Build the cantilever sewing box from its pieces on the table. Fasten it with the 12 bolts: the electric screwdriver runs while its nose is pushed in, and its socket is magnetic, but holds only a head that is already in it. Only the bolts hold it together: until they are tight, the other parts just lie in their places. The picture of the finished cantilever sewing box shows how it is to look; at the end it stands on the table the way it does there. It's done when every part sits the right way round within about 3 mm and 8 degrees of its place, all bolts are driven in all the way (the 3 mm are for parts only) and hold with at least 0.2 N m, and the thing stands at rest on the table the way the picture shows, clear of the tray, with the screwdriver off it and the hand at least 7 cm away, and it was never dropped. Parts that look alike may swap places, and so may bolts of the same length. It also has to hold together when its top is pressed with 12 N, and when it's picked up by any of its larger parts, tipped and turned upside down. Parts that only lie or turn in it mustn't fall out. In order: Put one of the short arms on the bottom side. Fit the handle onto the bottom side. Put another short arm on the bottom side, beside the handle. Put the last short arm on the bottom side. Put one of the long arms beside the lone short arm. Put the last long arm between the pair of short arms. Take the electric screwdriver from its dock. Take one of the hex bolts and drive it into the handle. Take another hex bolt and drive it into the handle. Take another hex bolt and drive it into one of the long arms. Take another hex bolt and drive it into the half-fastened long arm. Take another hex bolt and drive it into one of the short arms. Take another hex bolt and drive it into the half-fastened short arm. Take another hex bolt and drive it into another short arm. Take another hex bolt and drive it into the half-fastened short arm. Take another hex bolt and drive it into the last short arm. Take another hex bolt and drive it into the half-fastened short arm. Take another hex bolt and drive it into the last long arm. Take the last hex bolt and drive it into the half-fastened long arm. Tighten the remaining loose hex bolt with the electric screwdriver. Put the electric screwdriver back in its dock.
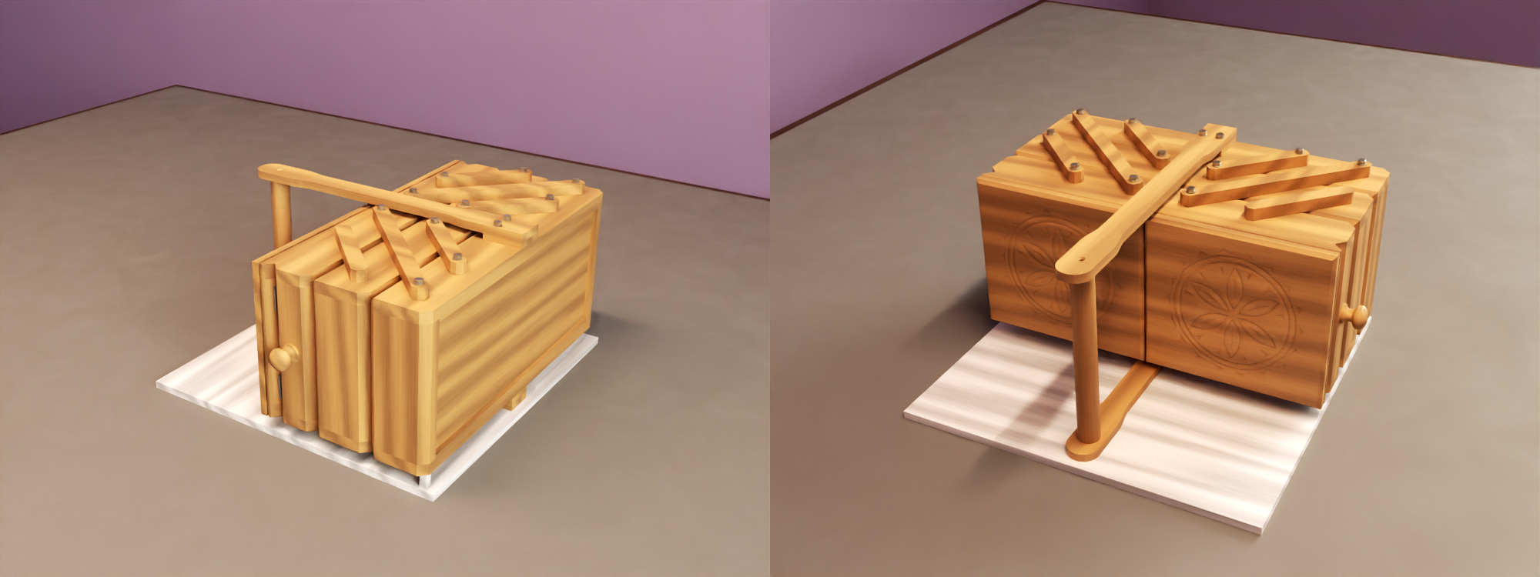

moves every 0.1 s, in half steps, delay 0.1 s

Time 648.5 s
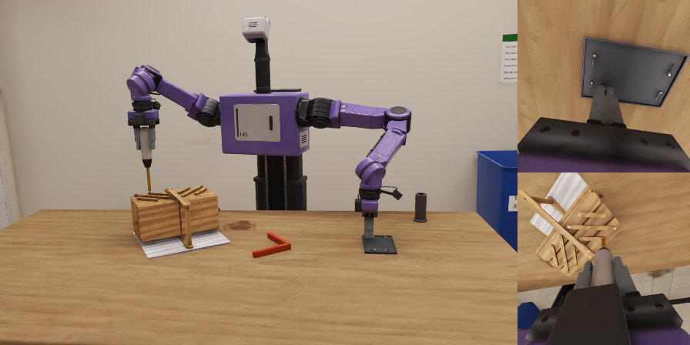C513 R399570656500600500401500515035e388512740 L582643616498600502481501402002e624558682

R497512501 L424458513531460481500
L409464516538454477500
L401466519541450475500e396422382
L397464521542448473500
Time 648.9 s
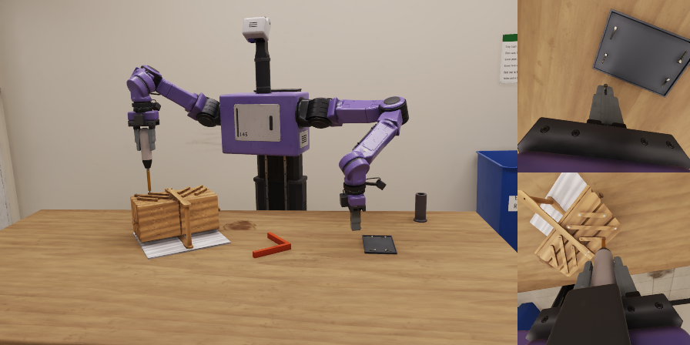C513 R399571656500600499401500515035e388512740 L571636618507598519503519402002e616548669

L394464522542448473500
L392464523542448473500
L390466522541448475500e377476428
L390464522541446475500
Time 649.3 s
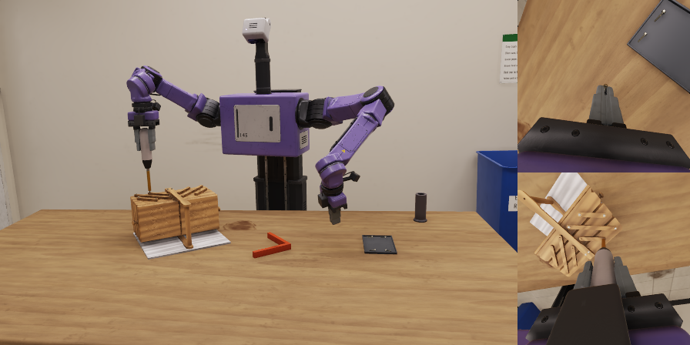C513 R399571656500600499401500515035e388513740 L555630622512589544534537414002e597538653

L389464524541446475500
L388464521541448475500
L386464520541448475500
L386462517541448475500
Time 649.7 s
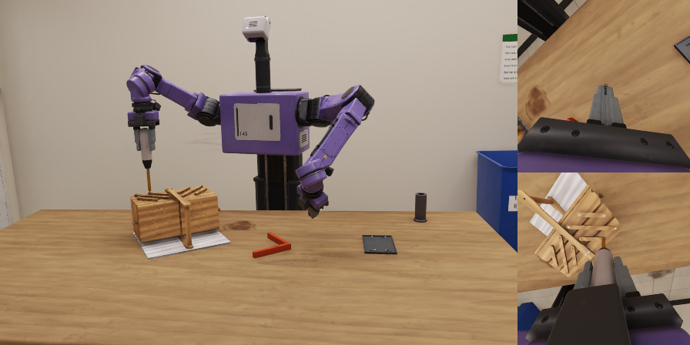C513 R399571656500600499401500515035e387512740 L535624626507573568566548442002e574537643

L387462518541448475500e414532482
L386462517541448475500
R500506500 L386462517541448475500
L385462514541448475500
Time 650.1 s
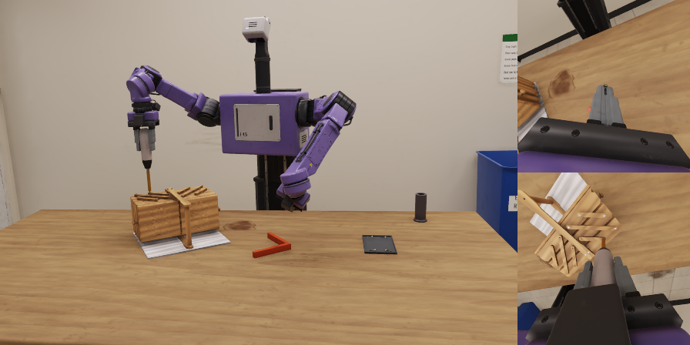C513 R399571656500600499401500515035e387512740 L519619628497558582583547470002e563540641

L384462512541446475500
L384462512541446475500
L385462510542446473500
L385462510544446474500
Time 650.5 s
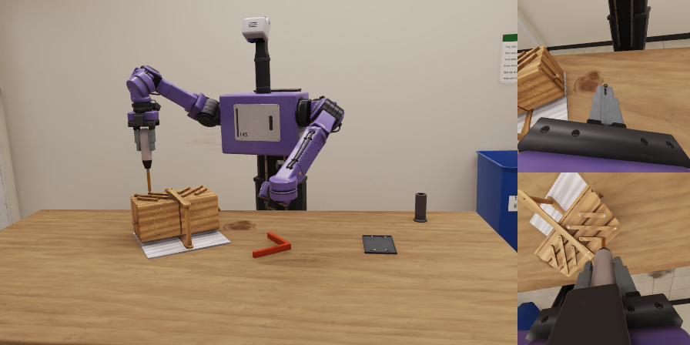C513 R399571656500600499401500515035e388512740 L501612630479540589593536506002e553546640

L383462509543446476500
L384462507541446475500
L385464506541446475500
L400470504536452476500
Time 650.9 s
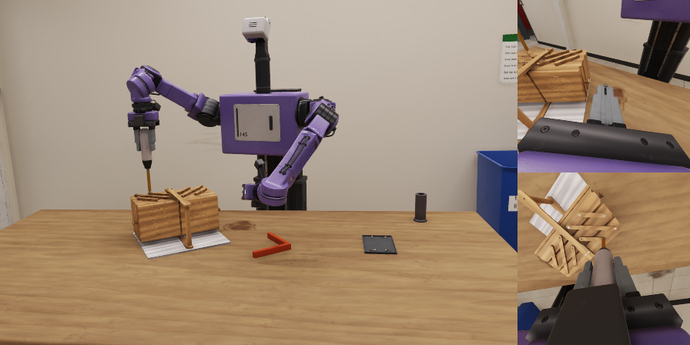C513 R399572656500600500401500515035e388512740 L482606632458524587590518539002e549549640

L419476501528462481500
L447486501518474487500
L471492498
hold
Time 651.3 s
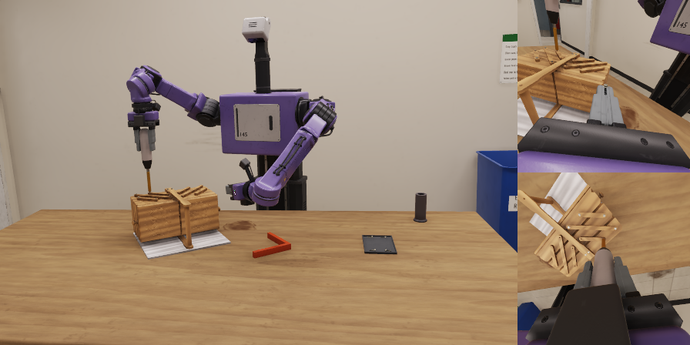C513 R399572656500600499401500515035e388512740 L470603633443516581582501557002e547548640

hold
hold
hold
hold
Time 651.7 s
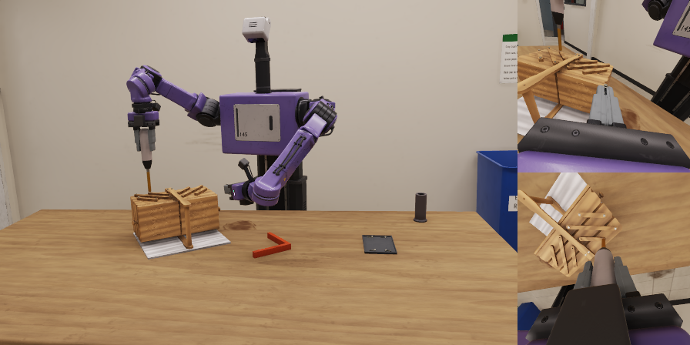C513 R399572656500600499401500515035e388512740 L469602632442516580581500559002e548548640

hold
hold
hold
hold
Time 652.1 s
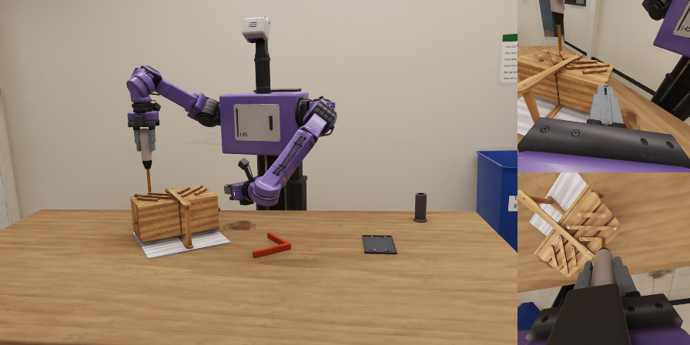C513 R399572656500600500401500515035e388512740 L469602632442516580581500559002e548548640

hold
hold
hold
hold
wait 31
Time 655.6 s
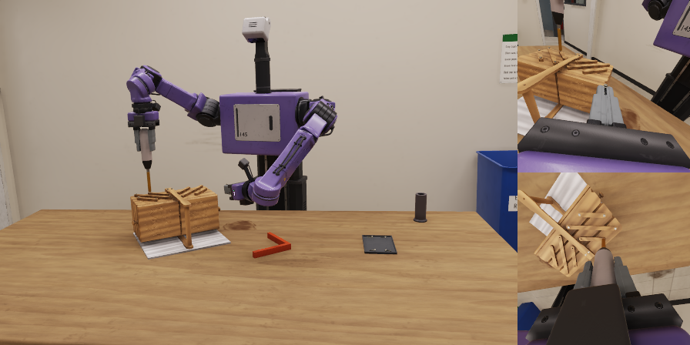C513 R399572656500600500401500515035e388512740 L469602632442516580581500559002e548548640

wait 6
R500502500
R500494500
R500486500
R500476500
R500460500
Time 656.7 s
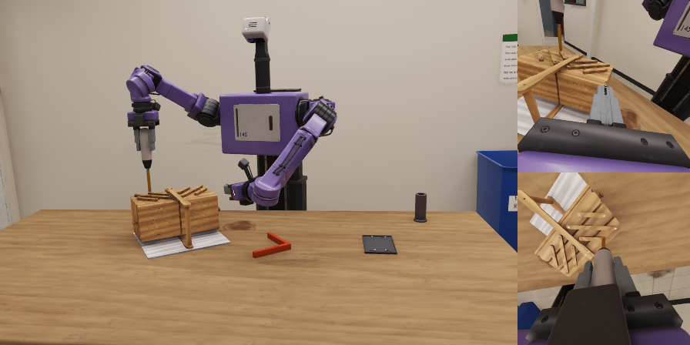C513 R399571656500600500401500515035e388512740 L469603632442516580581500559002e548548640

R510432499
R521414495e523470495
R544414486
R567430477
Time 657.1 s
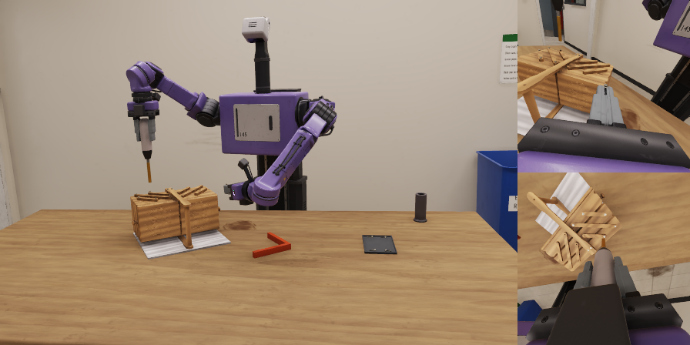C513 R402559655501600500401501515035e391507739 L469602632442516580581500559002e548548640

R592458466
R610478458e553476449
R623490455
R625496455
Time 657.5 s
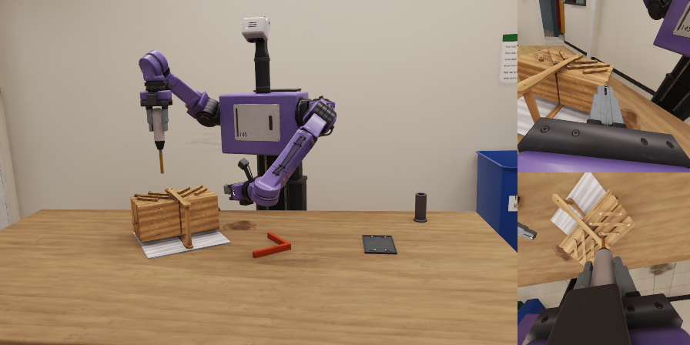C513 R415554650500600500401500515035e397503734 L469603632442516580581500559002e548548640

R627496456e565488440
R627498456
R629498456
R630500455
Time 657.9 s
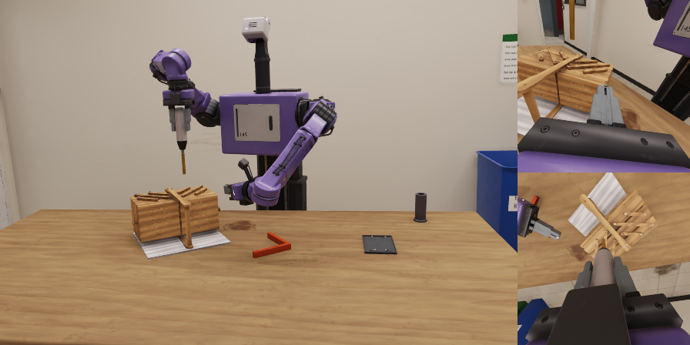C513 R435554643500600500401500515035e408501724 L469603632442516580581500559002e548548640

R630500455e584506439
R627500456
R619502458
R606504460
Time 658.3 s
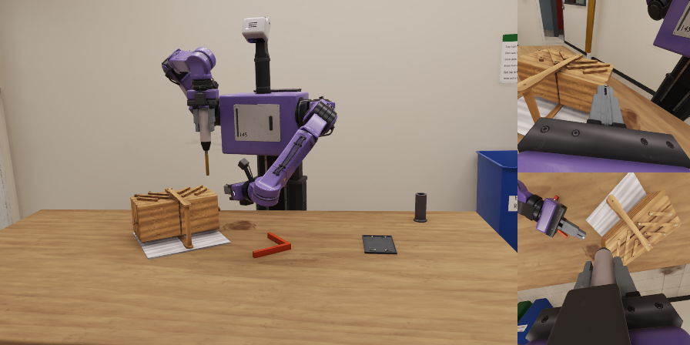C513 R458554635500600500401500515035e425502712 L469603632442516580581500559002e548548640

R580508471
R549510481
R523508492
hold
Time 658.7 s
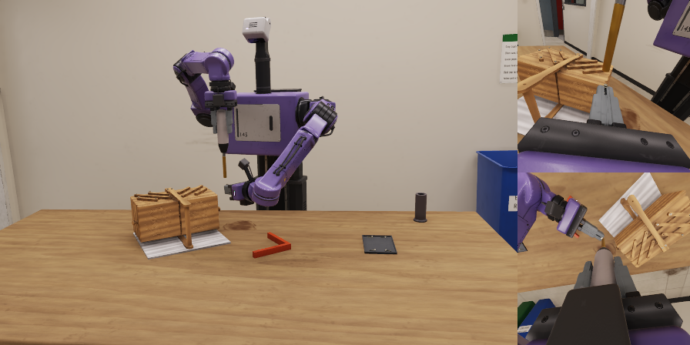C513 R468556631500600500401500515035e433504708 L469603632442516580581500559002e548548640

hold
hold
hold
hold
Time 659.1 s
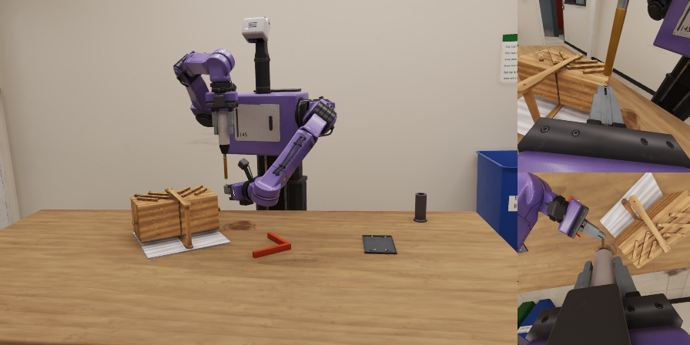C513 R469556631500600500401500515035e434504707 L469603632442516580581500559002e548548640

hold
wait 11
R501498503
R502504505
R502508508
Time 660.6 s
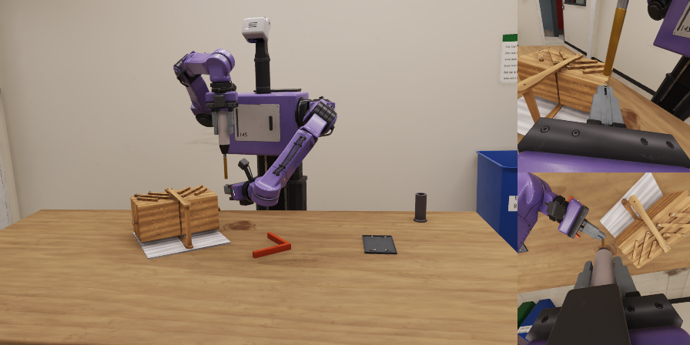C513 R469557631500600500401500515035e434504707 L469603632442516580581500559002e548548640

R501510507
R500510504
R501512503
R501514503
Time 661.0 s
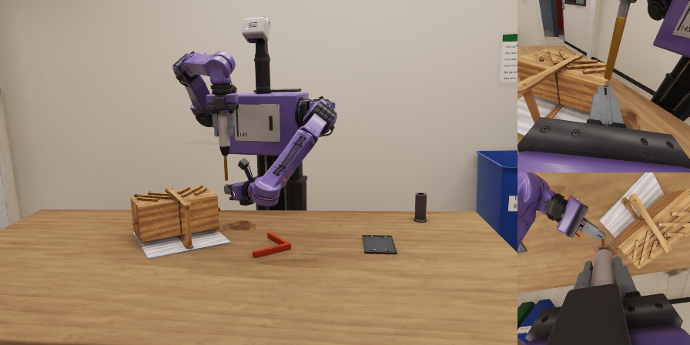C513 R469559631500600500401500515035e433504708 L469603632442516580581500559002e548548640

R500514500e491506495
R500510500
R500506500
R499502502
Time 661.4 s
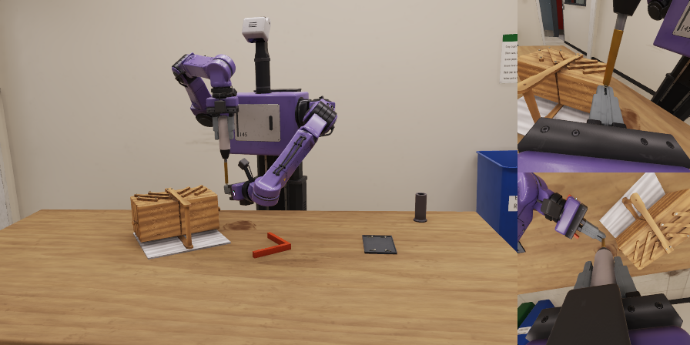C513 R469561631500600500401500515035e432505707 L469603632442516580581500559002e548548640

hold
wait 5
R502500501
R502506501
R502510501
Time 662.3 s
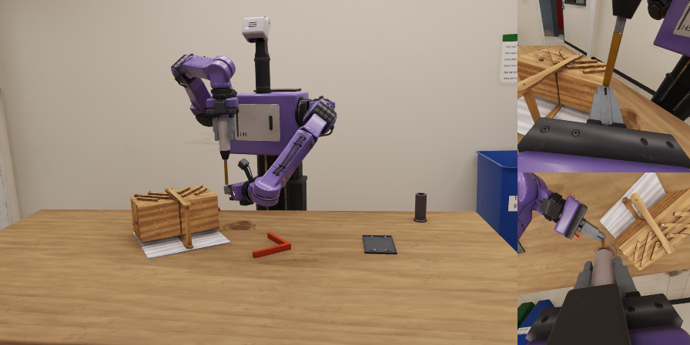C513 R469561631500600500401500515035e432505707 L469603632442516580581500559002e547548640

hold
hold
L499494502
R499502502
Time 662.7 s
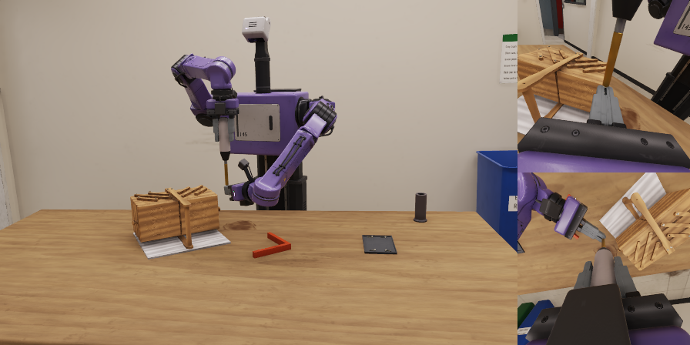C513 R469562631500600500401500515035e432505707 L469603632442516580581500559002e547548640

R500496500
R500494500
hold
hold
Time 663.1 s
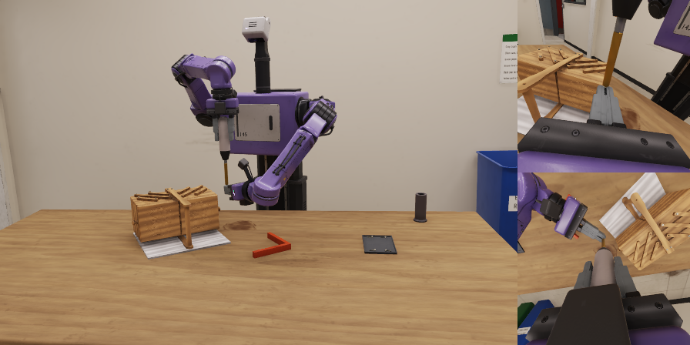C513 R469561631500600500401500515035e432505707 L469603632442516580581500559002e547547640

hold
L500498500502500501500
hold
hold
hold
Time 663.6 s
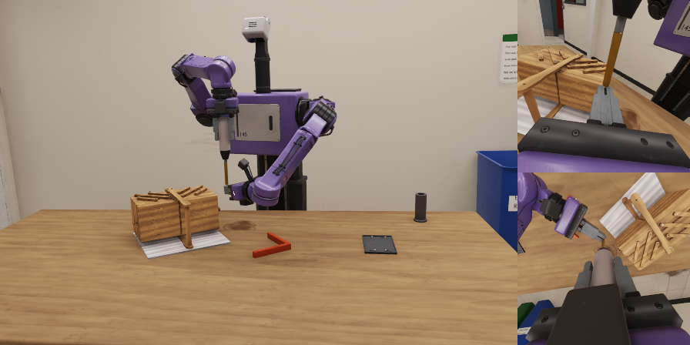C513 R469561631500600500401500515035e432505707 L469603632442516580581500559002e547548640

hold
hold
R501502503
R502506501
R500510500
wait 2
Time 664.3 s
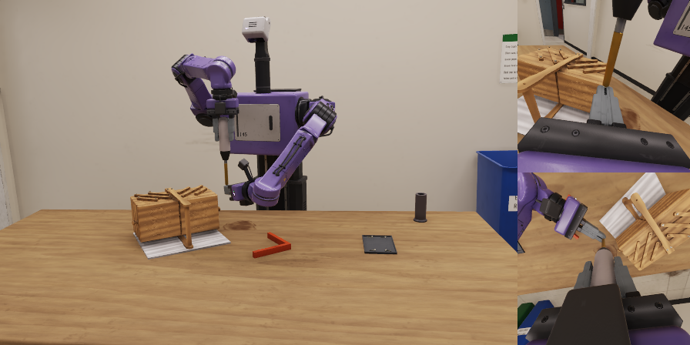C513 R469562631500600500401500515035e432505707 L469603632442516580581500559002e547548640

hold
R501502503
R501496503 L501496503
R502492501
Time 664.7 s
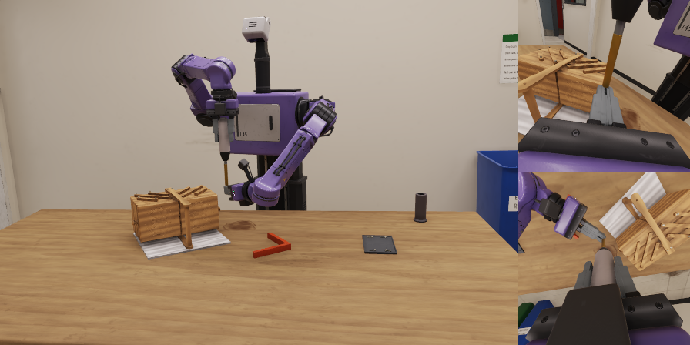C513 R469562631500600500401500515035e432505707 L469603632442516580581500559002e547548640

hold
hold
hold
hold
hold
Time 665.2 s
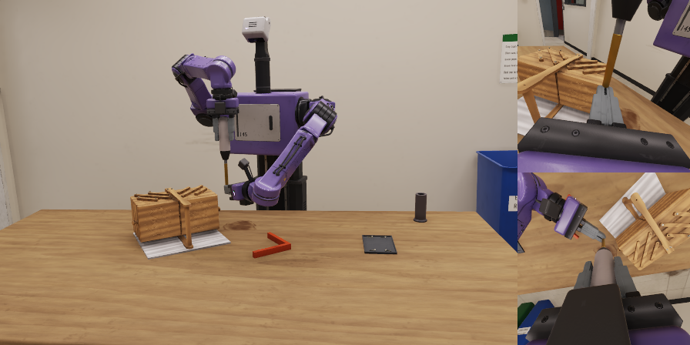C513 R469562631500600500401500515035e432505707 L469602632442515580581500559002e548548640

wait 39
L499500502500500500514
L499500502500500500512
hold
hold
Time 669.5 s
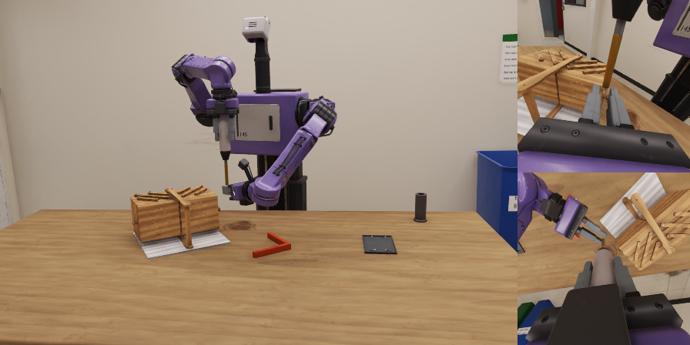C513 R469562631500600500401500515035e432505707 L469603632442515580581500559015e548548640

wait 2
R496492503 L505498496
R490482506 L510496485
R468476512 L528498474496504503500
R435476524 L552502463489512508500
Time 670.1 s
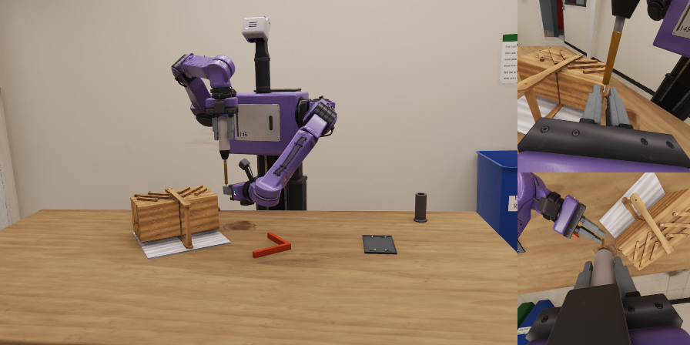C513 R468561632500600500401500515035e432504707 L470602631442515580581500559014e548548640

R402484533e427486542 L578510458476524514500
R381490542 L599520461464538524500
R370494545 L611530467454548530500
R367496548e409496562 L621538471448556533500
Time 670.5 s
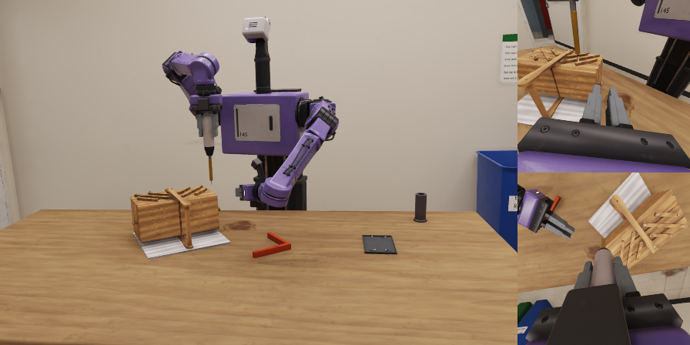C513 R453558636500600499401501515035e422502713 L482604625452522585587515546014e549552640

R364496549 L627542472445558534500
R365496547 L628542470445560534500
R368502546e424514559 L629542468445560534500
R376510544 L630540466445560534500
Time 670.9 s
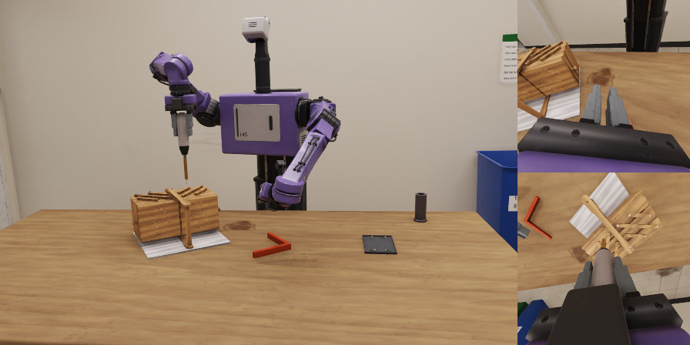C513 R432558644501600499401501515035e408501723 L502611620472541587591541510014e550554640

R397518537 L628540465445560534500
R432526524 L628540463444562535500
R465526515 L626542462444562535500e584458505
L625542459444562535500
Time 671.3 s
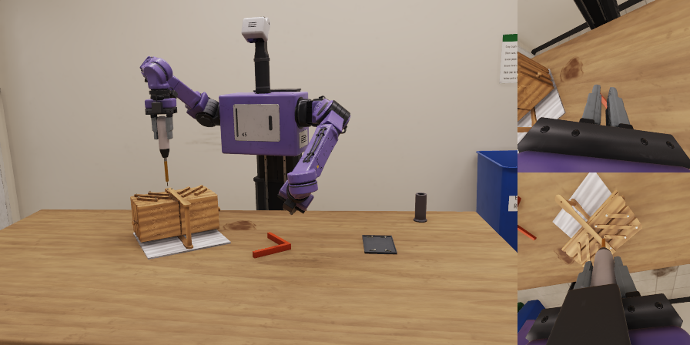C513 R416562649501600500401501515035e398504731 L522617614489562577578554467014e559547640

L623542458444560535500
L622538457444560535500
L619538458444560535500
L614536458443560533500e625496546
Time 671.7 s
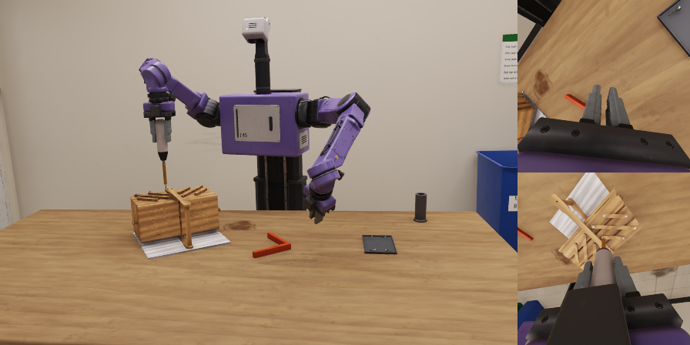C513 R415563649500600500401500515035e397506732 L542624607497582557550551430014e575542642

L614536458443560533495
L615536456443560533500
L615536456444558535500
L613534457445558534500
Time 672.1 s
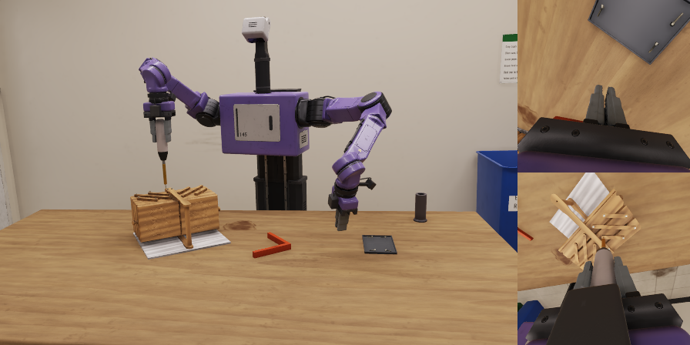C513 R415563649500600500401500515035e397505732 L562631600493596528510528405008e599543653

L601528462449552531500
R500498500 L581522469457542524500
L557516479471530516500
hold
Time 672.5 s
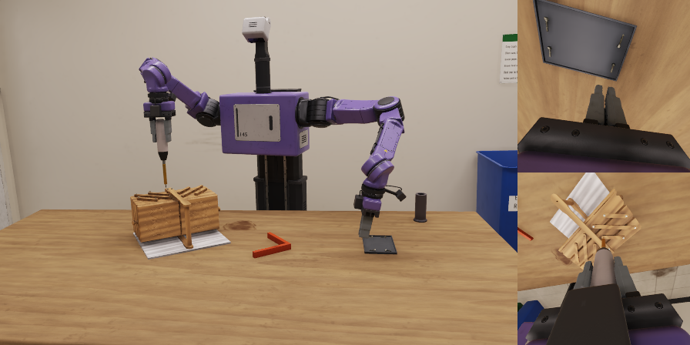C513 R415563649500600500401500515035e397505732 L576635594482598507483504402008e612548663

L515504494492508502500
hold
hold
hold
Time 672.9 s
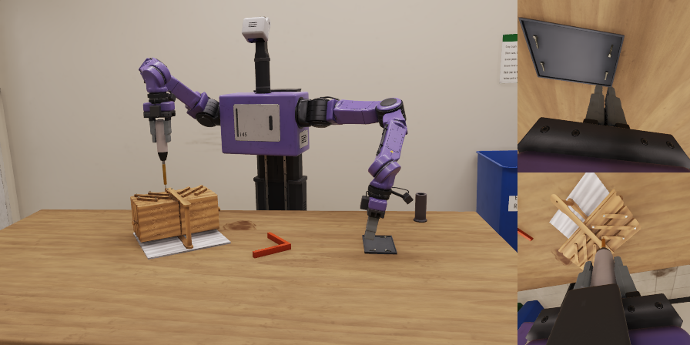C513 R415564649500600500401500515035e397505732 L578636593481598504479500402008e613549665

hold
hold
hold
hold
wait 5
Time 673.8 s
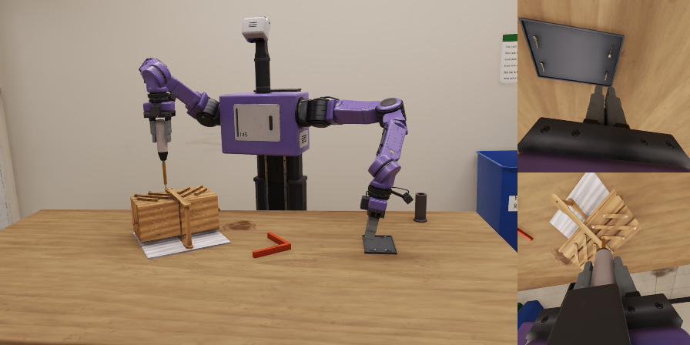C513 R415564649500600500401500515035e397505732 L578636593481598504479500402008e613549665

hold
hold
hold
hold
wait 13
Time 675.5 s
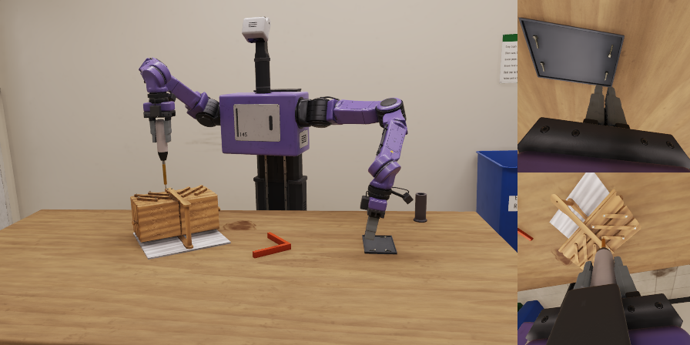C513 R415564649500600500401500515035e397505732 L578636593481598504479500402008e613549665

hold
hold
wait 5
L499502502501500503500
R503500504 L499512502503500511500
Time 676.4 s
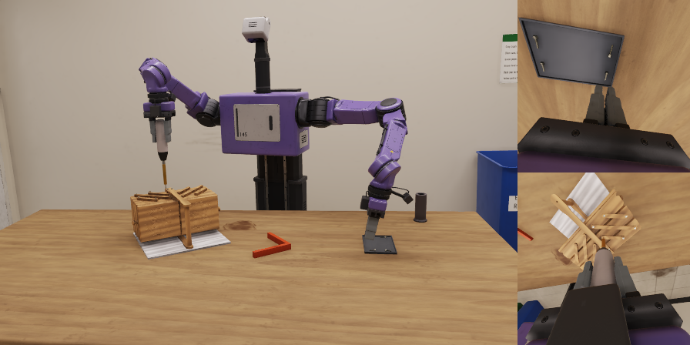C513 R415564649500600500401500515035e397505732 L578636593481598504479500402008e613549665

R502506505 L499524502503500520500
R502510505 L502532501504500525500
R501512503 L500532500504500525500
R501514503 L500530500
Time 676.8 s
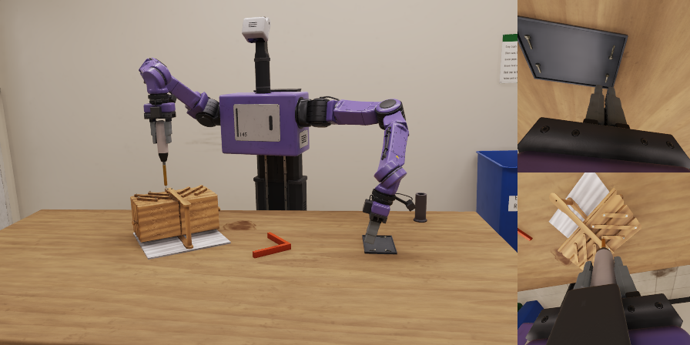C513 R415565650500600500401500515035e397505732 L578639594471596506479500402008e612550664

R501516503 L500526500
R501516503 L500522500
R499512502 L502518501
R499508502 L502512501
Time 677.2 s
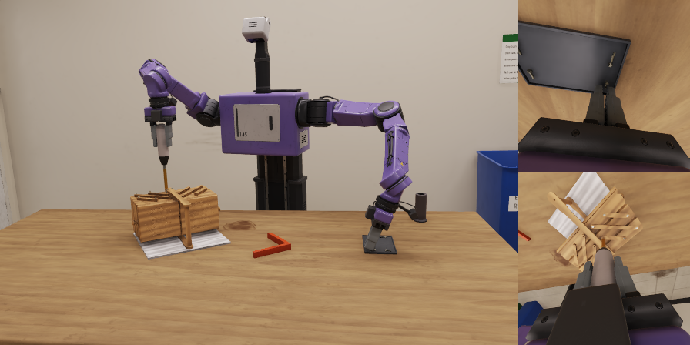C513 R415568650500600500401500515035e396506732 L578644593466594507479500402008e610551662

hold
hold
L500502500500500500503
L500502500500500500503
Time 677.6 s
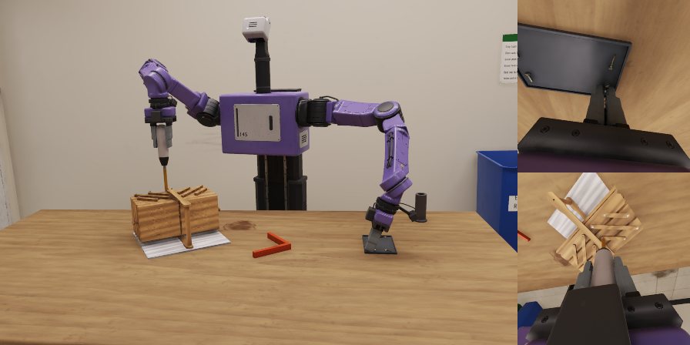C513 R415569650500600500401500515035e396506732 L578645594466594507479500402009e610551662

L500502500500500500497
hold
hold
hold
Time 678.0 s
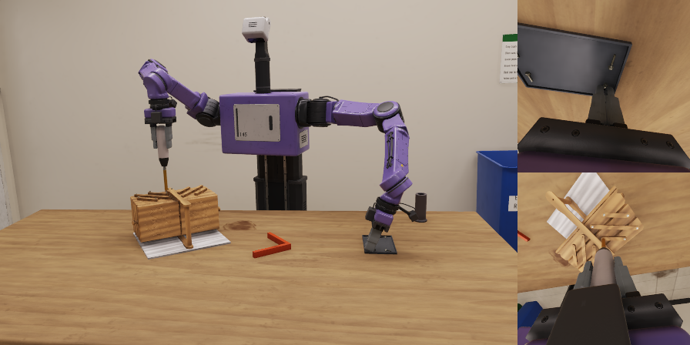C513 R415569650500600500401500515035e396507732 L578645594466594507480500402004e610551662

hold
L503502499
L504502500
L508500498
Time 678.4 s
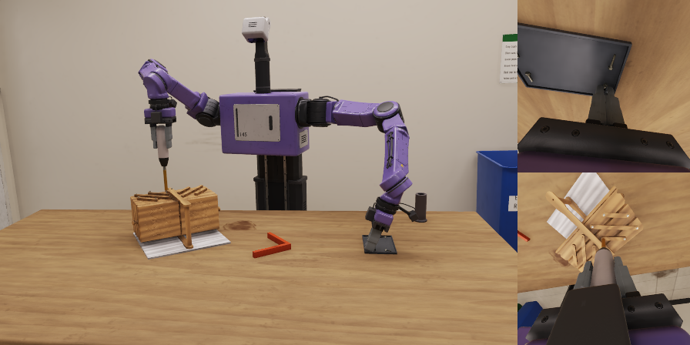C513 R415569650500600500401500515035e396507732 L578645594466594507479500402003e610551662

L513502498499500497500
L513502498499500490500
L510504499496500482500
L504506500494500474500
